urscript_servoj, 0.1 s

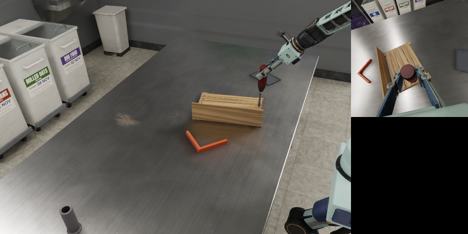R joints 90 34 37 103 30 32 -85, 441 -426 200, 65 1 -76, 1 -100 -1, 36. Torso joints 306. Base. Camera 194 787 859, 41 -69 -59, -88 -46 -6
servoj([1.5782, 0.5912, 0.6507, 1.7986, 0.5241, 0.5591, -1.4855])
rq_move(188)
set_torso([0.306])
set_base([0.000, 0.000, 0.0000])

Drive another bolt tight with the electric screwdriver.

servoj([1.5742, 0.5964, 0.6470, 1.7996, 0.5210, 0.5548, -1.4842])
rq_move(255)
